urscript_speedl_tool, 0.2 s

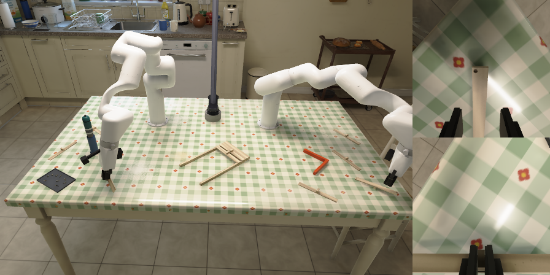R -432 829 925, -24 96 -13, -52 -1 85, 7. L 778 805 876, -2 100 3, -70 0 -71, 38. Camera 891, 0 57 82, 100 -1 0

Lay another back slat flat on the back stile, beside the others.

speedl(in_tool([-0.051, -0.003, 0.022, -0.15, 1.09, 0.38]), a=5) # right
rq_move(255) # right
speedl(in_tool([0.000, -0.001, 0.000, 0.00, 0.00, 0.00]), a=5) # left
rq_move(146) # left
